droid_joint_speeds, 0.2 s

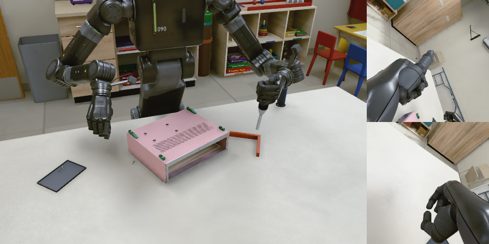R joints -7 43 -5 131 15 -81 43, 371 -323 176, 7 -3 -100, 96 -26 8, 0, tips 18 37 106, 19 57 108, 6 44 73, -10 40 66, -21 39 59. L joints 21 32 -12 95 109 -53 33, 488 130 349, -16 -99 5, -97 17 14, 0, tips 65 -95 80, 21 -39 75, 5 -33 68, -11 -31 67, -29 -46 76. Torso joints 394. Base. Camera 1318 -379 792, -81 28 -52, 32 95 0

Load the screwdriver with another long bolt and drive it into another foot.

[-0.32, -0.23, 0.14, -0.02, -0.58, -0.09, 0.45, 1.00, 0.001, -0.005, -0.001, 0.002, 0.005, -0.003, 0.000, -0.001, 0.005, 0.000, 0.000, 0.000, 0.000, 0.000, 0.000, -0.17, 0.12, 0.39, 0.03, 0.30, -0.29, -0.57, 1.00, 0.000, 0.000, 0.000, 0.000, 0.000, 0.000, 0.000, 0.000, 0.000, -0.001, 0.005, -0.006, 0.000, 0.000, 0.000, 0.000, 0.000, 0.000, 0.00]
